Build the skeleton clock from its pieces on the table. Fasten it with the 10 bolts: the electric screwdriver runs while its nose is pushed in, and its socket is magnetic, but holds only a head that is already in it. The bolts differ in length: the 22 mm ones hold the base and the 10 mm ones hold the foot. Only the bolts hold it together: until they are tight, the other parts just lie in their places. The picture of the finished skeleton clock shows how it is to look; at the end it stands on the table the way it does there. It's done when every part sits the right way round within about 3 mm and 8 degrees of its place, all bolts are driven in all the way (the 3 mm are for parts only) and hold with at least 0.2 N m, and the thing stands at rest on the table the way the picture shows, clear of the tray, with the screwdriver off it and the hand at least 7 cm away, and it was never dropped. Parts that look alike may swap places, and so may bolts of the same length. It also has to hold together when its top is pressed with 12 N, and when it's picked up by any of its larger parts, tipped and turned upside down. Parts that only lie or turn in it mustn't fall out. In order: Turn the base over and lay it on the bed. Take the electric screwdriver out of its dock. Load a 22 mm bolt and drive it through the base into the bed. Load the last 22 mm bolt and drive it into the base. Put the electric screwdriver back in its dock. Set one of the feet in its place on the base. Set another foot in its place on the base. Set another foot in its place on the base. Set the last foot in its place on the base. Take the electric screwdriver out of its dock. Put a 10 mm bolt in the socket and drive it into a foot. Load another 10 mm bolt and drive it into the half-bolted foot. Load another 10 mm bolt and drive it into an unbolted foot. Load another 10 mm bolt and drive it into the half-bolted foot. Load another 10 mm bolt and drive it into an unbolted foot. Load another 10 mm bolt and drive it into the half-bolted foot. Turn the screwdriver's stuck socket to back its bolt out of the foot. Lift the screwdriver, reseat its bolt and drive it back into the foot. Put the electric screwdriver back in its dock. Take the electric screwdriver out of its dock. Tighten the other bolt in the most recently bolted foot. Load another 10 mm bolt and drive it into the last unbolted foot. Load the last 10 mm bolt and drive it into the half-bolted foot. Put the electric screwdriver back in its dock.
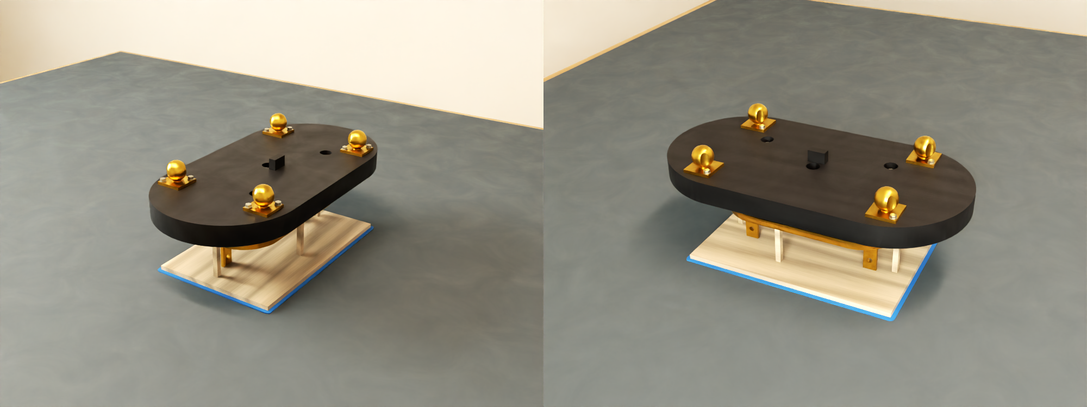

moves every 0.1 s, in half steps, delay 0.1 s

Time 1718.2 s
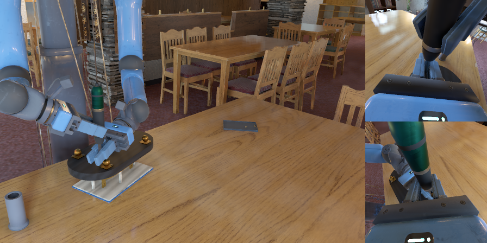C523 R450588453577550540545502411029e374570502 L445606445459528413409497542014e454572572

R501500504
hold
hold
hold
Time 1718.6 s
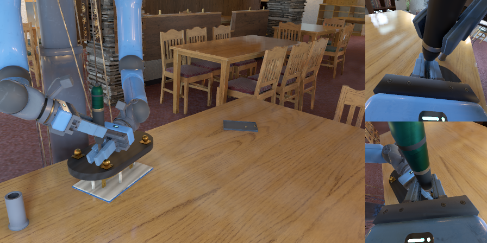C523 R450587453577550540545502411029e374570502 L445606445458528414410497543014e454572572

L504502499500498498514
L502502500500500498505
hold
L502500500
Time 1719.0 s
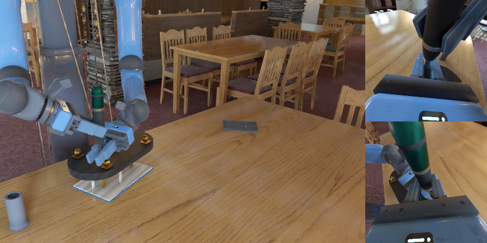C523 R451587453577550540545502411029e374570502 L445606445459529413409498542025e454572572

hold
hold
hold
hold
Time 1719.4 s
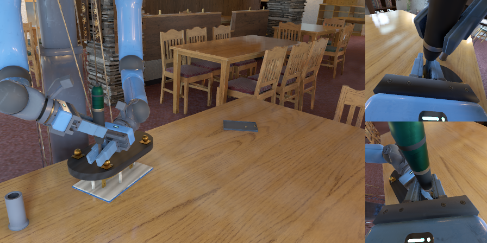C523 R451587453576550541546503411029e374570502 L445606445459529413409498542019e454572572

hold
L496500503500510500500
L493500505500526500500
L493498507500536500500
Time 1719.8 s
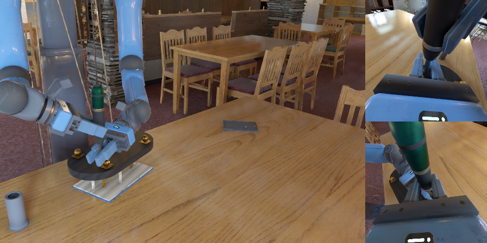C523 R451587453577550540545502411029e374570502 L444606445454529416412498547019e455572571

L491498507500538500500
L491498507500536500500
L491498507500536500500
L491500507500536500500
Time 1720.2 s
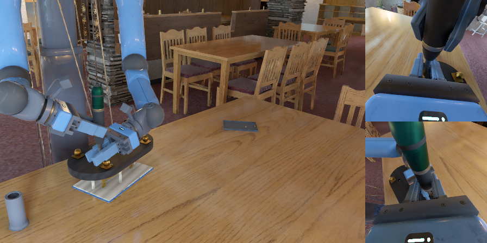C523 R451587453577549540545502411030e374570502 L443606446433528431428499570019e459570562

L495500507500536500500
L497498507500526500500
L499498504500512500500
hold
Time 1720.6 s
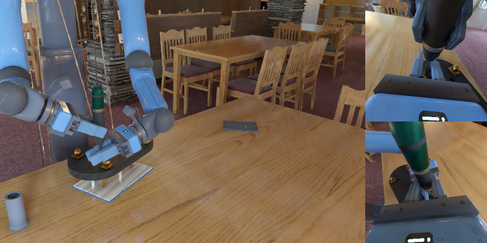C523 R451588453577549540545503411029e374570502 L442606447420528447445499583019e464564550

L500498500502500500481
hold
hold
hold
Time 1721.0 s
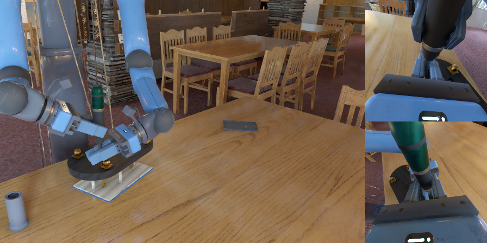C523 R451587453577549540545502411029e374570502 L441606448419528448446498584014e464564550

hold
hold
hold
hold
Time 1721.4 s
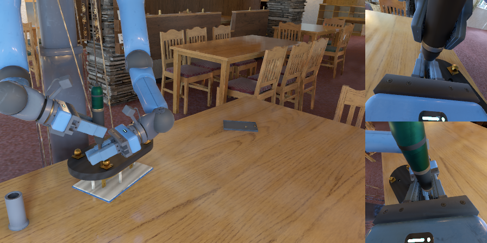C523 R450587453577549540545502411030e374570502 L441606448419528448445498584014e464564550

hold
hold
hold
hold
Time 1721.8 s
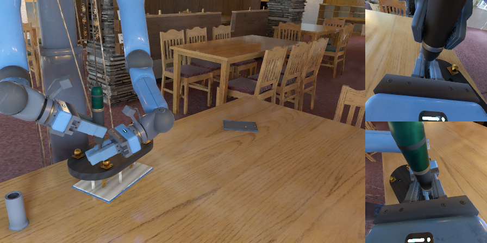C523 R450587453577550541545503411029e374570502 L441606448419528448446497584014e464564550

hold
L502500500
hold
hold
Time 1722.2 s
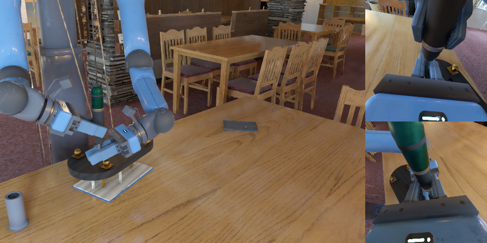C523 R451587453577549540545503411029e374570501 L441606448419528448446498584014e464564549

hold
hold
hold
hold
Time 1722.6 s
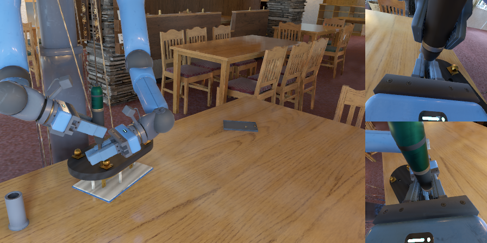C523 R450587453577549541546503411030e374570502 L441606448419528449446497584014e464564549

hold
hold
hold
hold
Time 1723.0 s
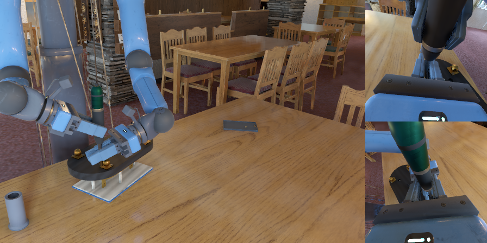C523 R450587453577549540545503411029e374570502 L441606448419528448446498584014e464564550

hold
hold
hold
hold
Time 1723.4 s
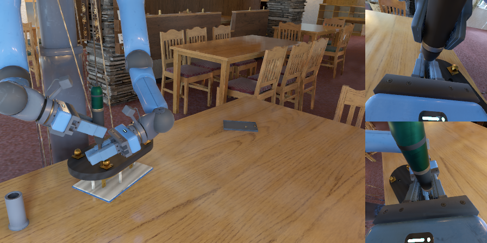C523 R450587453577549540545502411029e374570502 L441606448420528448445498584014e464564550

R503502504
hold
hold
hold
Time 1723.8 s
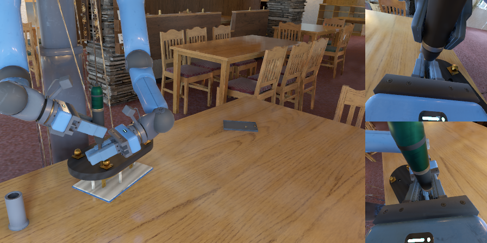C523 R450587453577549541545503411029e374570502 L441606448419528448446497584014e464564550

hold
hold
hold
hold
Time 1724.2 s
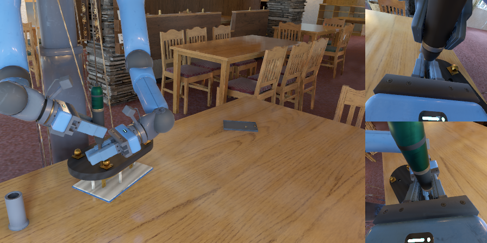C523 R450587453577549541545502411029e374570502 L441606448419528448445498584014e464564549

hold
hold
hold
hold
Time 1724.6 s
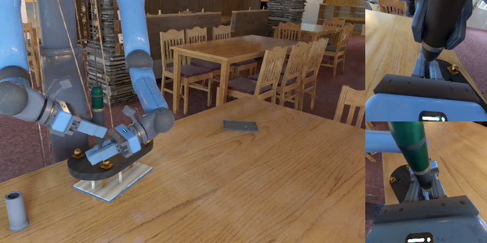C523 R451587453577549540545503411029e374570502 L441606448419528449446497584014e464564550

hold
hold
hold
hold
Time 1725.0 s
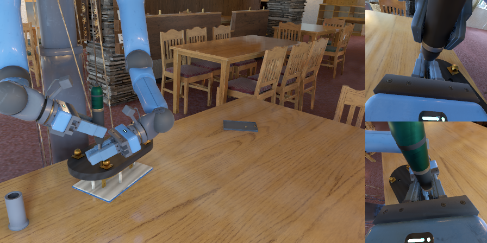C523 R450587453577549540545503411029e374570502 L441606448419528448445498584014e464564550

hold
hold
hold
hold
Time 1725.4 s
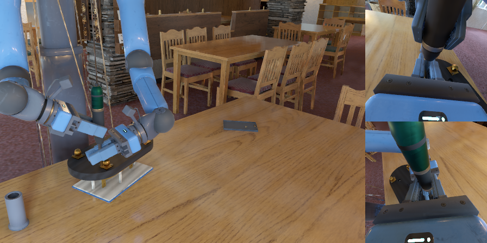C523 R450587453577549541545502411029e374570502 L441606448419528448446498584014e464564550

hold
hold
hold
hold
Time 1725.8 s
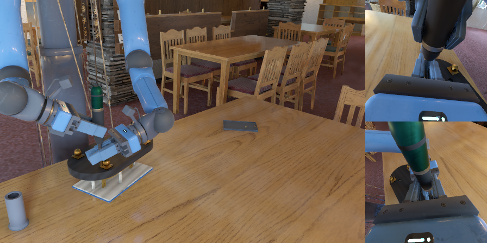C523 R450587453577549541546503411029e374570502 L441606448419528448445498584014e464564550

hold
hold
hold
hold
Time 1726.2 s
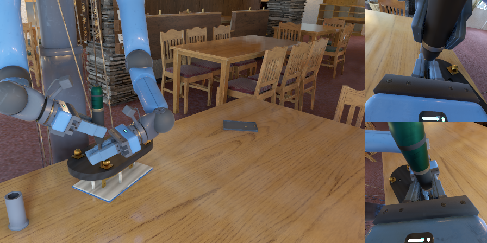C523 R450587453577549541545503411029e374570502 L441606448419528449446497584014e464564549

hold
L502500498498500500514
L502500498498500500508
hold
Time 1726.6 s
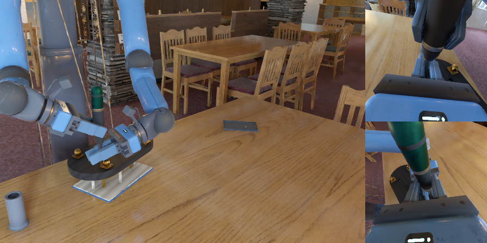C523 R450587453577549540545502411030e374570502 L441606448419528449446497584014e464564549

hold
hold
hold
hold
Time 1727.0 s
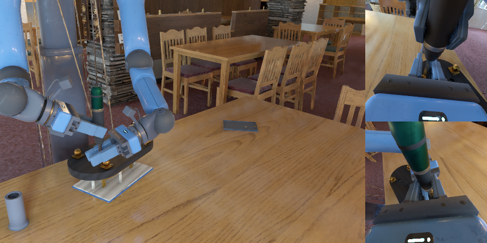C523 R450588453577549541545503411030e374570502 L442606447419528448445498584022e464564549

R501500504
L501498504
L509496507
R503502504 L518492513
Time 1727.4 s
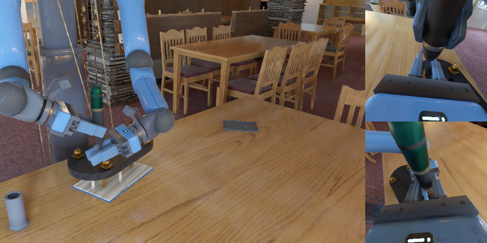C523 R450587453577549540545503411029e374570502 L442606448419528448445498584022e464564550

L521490515
L521490515
L521490515
L519492517500500500511
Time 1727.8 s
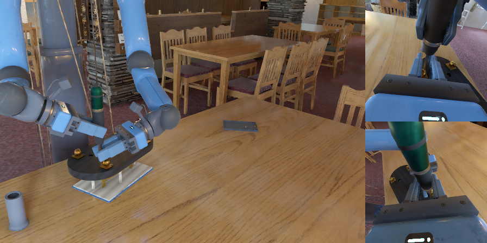C523 R450587453577549541545503411029e374570502 L446604451419528448445499584022e465565552

L523492517
L527490516500500500528
L527490516
L524492514
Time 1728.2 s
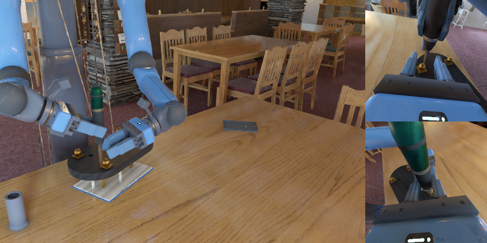C523 R450587453578548541545502411029e374570502 L451602454419528448445498584050e466566555

L516496510
hold
hold
hold
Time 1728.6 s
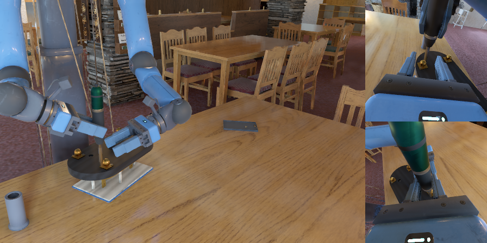C523 R451587453577548541545503411029e374570502 L454602456419528448445498584050e467566556

hold
hold
L500498502
hold
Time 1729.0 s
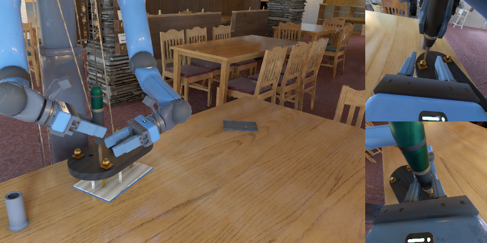C523 R450587453577548541545503411029e374570502 L454602456419528448445498584050e467566556

hold
hold
hold
hold
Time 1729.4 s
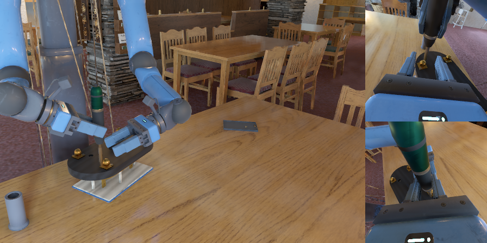C523 R450587453578548541545502411030e374570502 L454602456419528448445498584050e467566556

hold
hold
hold
hold
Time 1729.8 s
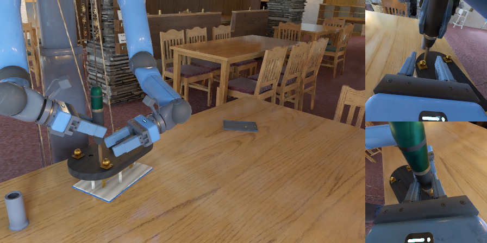C523 R450587453578548541545503411029e374570502 L454602456419528448445498584050e467566556

hold
hold
hold
hold
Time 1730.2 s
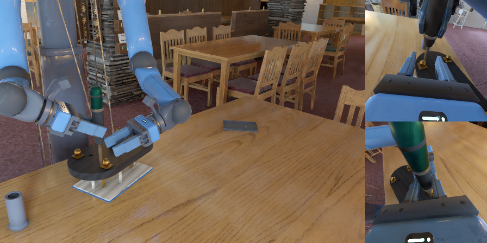C523 R450587453577548541545503411029e374570502 L454602456419528448445498584050e467566556

hold
hold
R503502504
hold
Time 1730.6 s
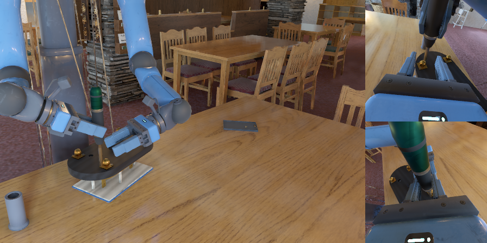C523 R450587453578548540545502411029e373570502 L454602456419528448445498584050e467566556

hold
hold
hold
hold
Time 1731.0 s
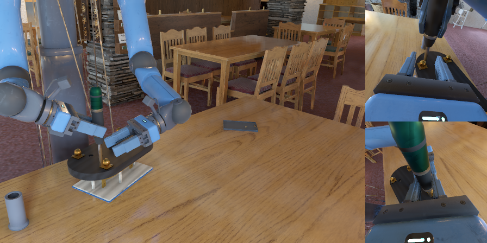C523 R450587453578548541545503411029e374570502 L454602456419528448445498584050e467566556

hold
hold
hold
hold
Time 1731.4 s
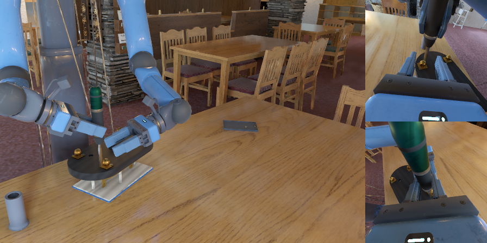C523 R450587453578548541545502411030e374570502 L454602456419528448445498584050e467566556

hold
hold
hold
hold
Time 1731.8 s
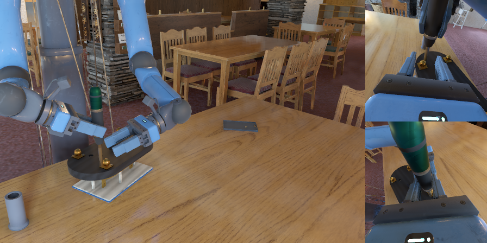C523 R450587453578548541545502411029e374570502 L454602456419528448445498584050e467566556

hold
hold
hold
hold
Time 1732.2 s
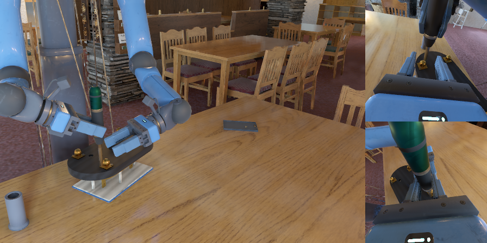C523 R450587452578548541545503411029e374570502 L454602456419528448445498584050e467566556

hold
hold
hold
hold
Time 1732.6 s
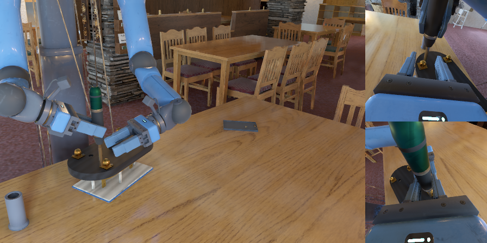C523 R450587453578548541545503411029e374570502 L454602456419528448445498584050e467566556

hold
hold
hold
hold
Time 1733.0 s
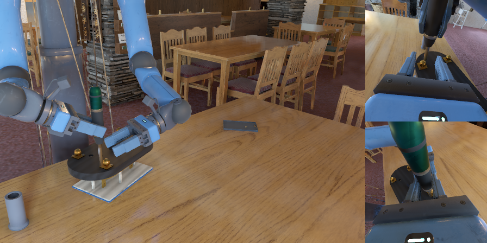C523 R450587453578548541545503411029e374570502 L454602456419528448445498584050e467566556

hold
hold
hold
hold
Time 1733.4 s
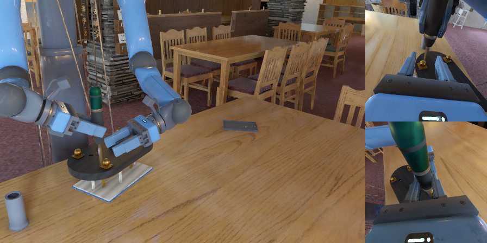C523 R450587453577548541546502411030e374570501 L454602456419528448445498584050e467566556

hold
hold
hold
hold
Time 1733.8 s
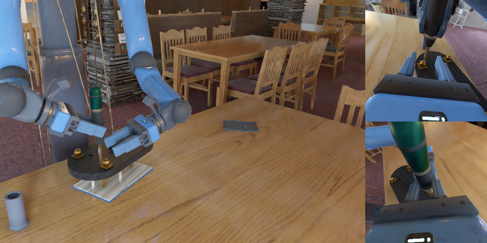C523 R450587453577548541546502411029e374570502 L454602456419528448445498584050e467566556

hold
hold
hold
hold
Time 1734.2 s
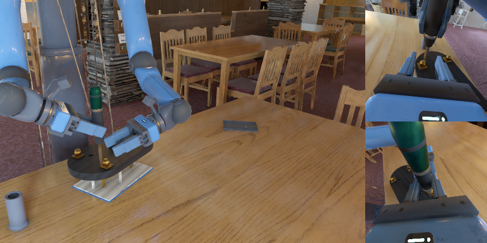C523 R450587453578548541546503411030e374570502 L454602456419528448445498584050e467566556

hold
hold
hold
hold
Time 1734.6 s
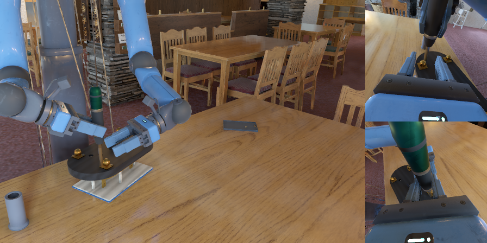C523 R450587453577548542546502411029e374570501 L454602456419528448445498584050e467566556

hold
hold
hold
hold
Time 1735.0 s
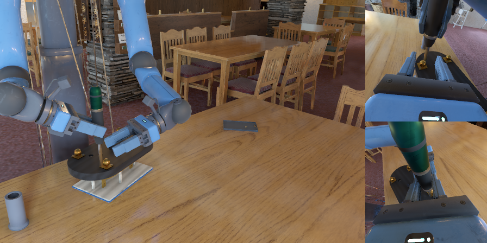C523 R450587453578548541545502411030e374570502 L454602456419528448445498584050e467566556

hold
hold
hold
hold
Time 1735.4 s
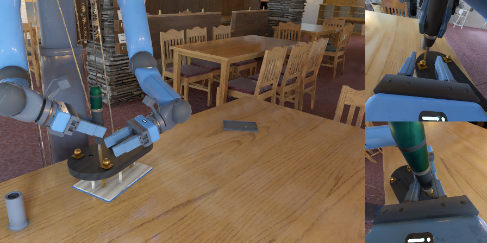C523 R450587453578548541546503411030e374570502 L454602456419528448445498584050e467566556

hold
hold
hold
hold
